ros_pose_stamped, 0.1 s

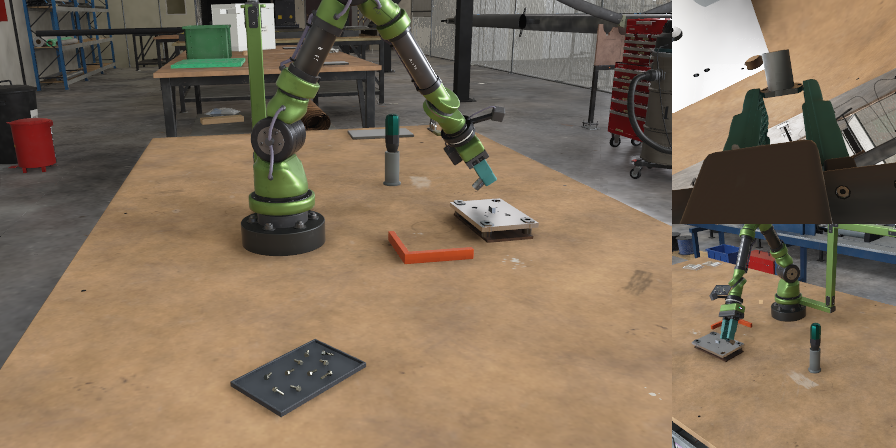R 457 83 855, 58 28 -76, -5 95 32, 29. Camera -70 -1216 1199, 14 94 -32, 99 -15 -2
pose: {position: {x: 0.4573, y: 0.0828, z: 0.8545}, orientation: {x: 0.026, y: 0.939, z: 0.159, w: 0.305}}
gripper: {position: 0.0290}

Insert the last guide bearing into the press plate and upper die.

pose: {position: {x: 0.4638, y: 0.0815, z: 0.8572}, orientation: {x: 0.018, y: 0.932, z: 0.136, w: 0.336}}
gripper: {position: 0.0000}
